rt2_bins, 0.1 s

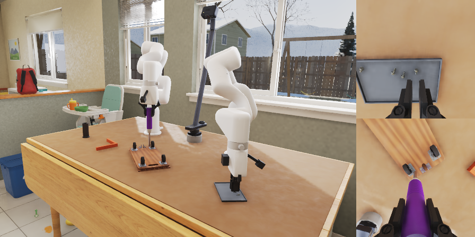R 325 -88 228, 2 -1 -100, 42 -91 2, 31. L 474 536 51, 0 0 -100, 74 67 0, 10. Camera 1305 929 500, -76 -62 -21, -64 77 2

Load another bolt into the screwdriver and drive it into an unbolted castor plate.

0 128 127 128 128 128 128 255 128 128 128 128 128 128 227
